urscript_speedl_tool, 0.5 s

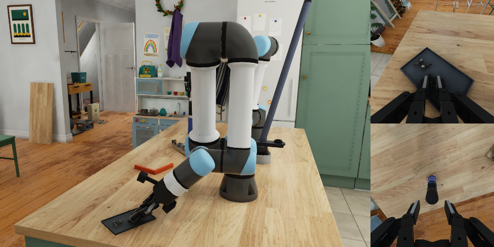R 46 247 2058, 0 100 0, -60 0 -80, 50. L -147 491 889, -73 68 10, 13 0 99, 16. Camera 522, 0 21 98, 100 -1 0

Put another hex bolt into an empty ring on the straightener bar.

speedl(in_tool([0.000, 0.000, 0.000, 0.00, 0.00, 0.00]), a=5) # right
rq_move(104) # right
speedl(in_tool([-0.005, 0.001, 0.006, 0.00, 0.00, 0.00]), a=5) # left
rq_move(207) # left
